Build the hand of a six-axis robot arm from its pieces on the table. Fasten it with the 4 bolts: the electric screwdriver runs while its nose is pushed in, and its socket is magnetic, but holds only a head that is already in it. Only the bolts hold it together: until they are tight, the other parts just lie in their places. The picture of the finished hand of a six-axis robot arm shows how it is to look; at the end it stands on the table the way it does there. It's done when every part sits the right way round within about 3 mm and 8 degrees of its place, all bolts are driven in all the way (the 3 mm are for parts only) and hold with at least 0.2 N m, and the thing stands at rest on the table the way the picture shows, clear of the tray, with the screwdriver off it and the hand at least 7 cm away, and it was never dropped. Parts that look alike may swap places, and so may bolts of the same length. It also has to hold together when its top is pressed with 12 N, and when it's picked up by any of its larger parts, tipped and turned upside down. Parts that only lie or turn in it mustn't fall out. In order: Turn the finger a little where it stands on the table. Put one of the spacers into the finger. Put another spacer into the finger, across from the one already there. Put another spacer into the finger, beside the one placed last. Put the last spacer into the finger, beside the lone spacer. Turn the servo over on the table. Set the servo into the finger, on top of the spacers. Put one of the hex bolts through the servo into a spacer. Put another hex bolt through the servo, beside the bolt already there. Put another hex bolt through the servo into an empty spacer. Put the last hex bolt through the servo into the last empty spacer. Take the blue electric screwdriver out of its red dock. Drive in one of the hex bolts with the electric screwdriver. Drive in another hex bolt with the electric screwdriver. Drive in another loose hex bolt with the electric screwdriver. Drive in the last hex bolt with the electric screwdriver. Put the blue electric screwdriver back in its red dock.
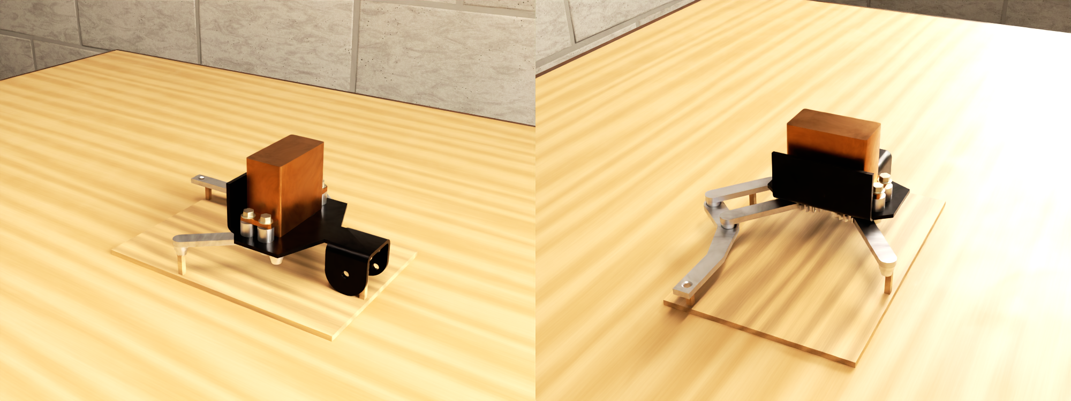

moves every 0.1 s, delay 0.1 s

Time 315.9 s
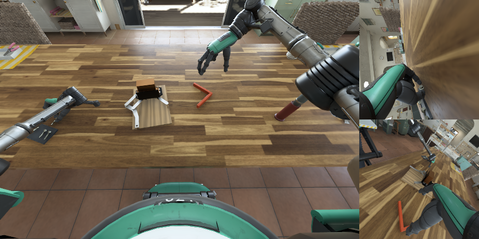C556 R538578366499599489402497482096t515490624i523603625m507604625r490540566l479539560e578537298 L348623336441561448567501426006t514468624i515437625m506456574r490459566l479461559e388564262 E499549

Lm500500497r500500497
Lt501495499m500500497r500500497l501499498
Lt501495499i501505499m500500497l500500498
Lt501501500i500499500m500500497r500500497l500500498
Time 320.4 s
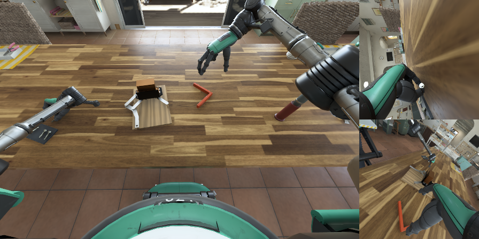C556 R538578366499599489402497482096t515490624i523603625m507604625r490540566l479539560e578537298 L348623336441561448567501426000t515461623i516445625m507456569r491460561l479460555e388564262 E499549

Lm500500497r499499497l500499498
Lm500500497l500499498
Lm500500497
Lm500499498r500499499l500499499
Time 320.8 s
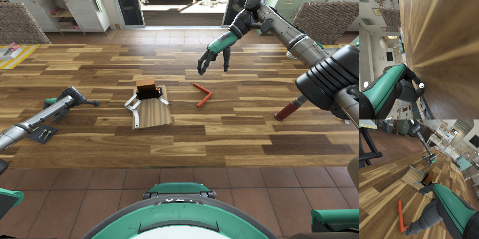C556 R538578366499599489402497482096t515490624i523603625m507604625r490540566l479539560e578537298 L348623336441561448567501426000t515461623i516445625m507456565r490459557l479460552e388564262 E499549

hold
Lr500499499
Lr500499499
hold
Lr500499499
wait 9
Lt501497499i501503499
Lt500501500i500499500
Lt500501500
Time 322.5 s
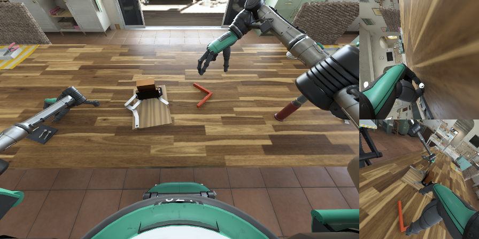C556 R538578366499599489402497482096t515490624i523603625m507604625r490540566l479539560e578537298 L348623336441561448567501426000t515462623i516445625m507455563r490457556l478459551e388564262 E499549

Lt500501500i500498500
Lt500502500i500497500
Lt500503500i499496500
Li499495501
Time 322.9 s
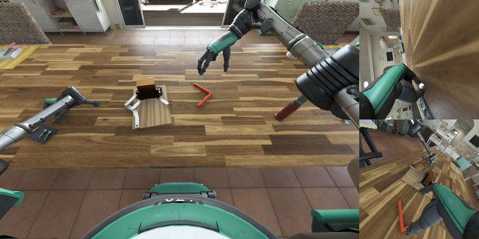C556 R538578366499599489402497482096t515490624i523603625m507604625r490540566l479539560e578537298 L348623336441561447567501426000t515464624i516444624m507455563r490457556l478459551e388564262 E499549

hold
Li499497500
hold
Li500499500
Li500501500
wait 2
Li500501500
hold
L500496499
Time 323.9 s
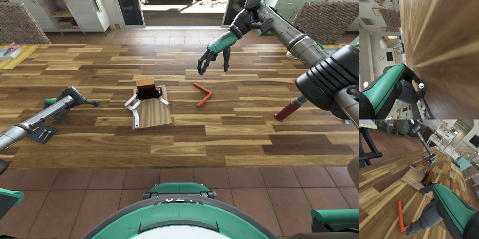C556 R538578366499599489402497482096t515490624i523603625m507604625r490540566l479539560e578537298 L348623336441561448567500426004t515466624i516439625m507455563r490457556l478459551e388564262 E499549

L500490499501500499500
L499485499505499494500t500501500i500499500m500500502r500501502l500501502
L498483498511499487500t500502500m500501507r500502506l500502505
L498485497514500484500i500498500m500501505r500502505l500501504
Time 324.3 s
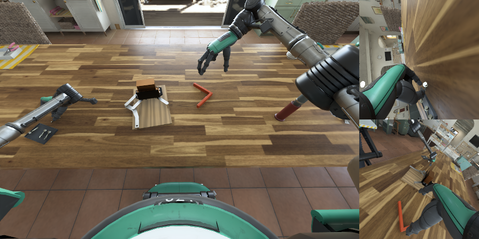C556 R538578366499599489402497482096t515490624i523603625m507604625r490540566l479539560e578537298 L348619335445567450567500426005t515467624i516439625m507455564r490458557l478459552e386562260 E499549

L498488497513500486500t500502501m500502505r500501506
L499492499509500490500m499502504r500500504l500500502
hold
L500499500501500498500m500500502r500500502
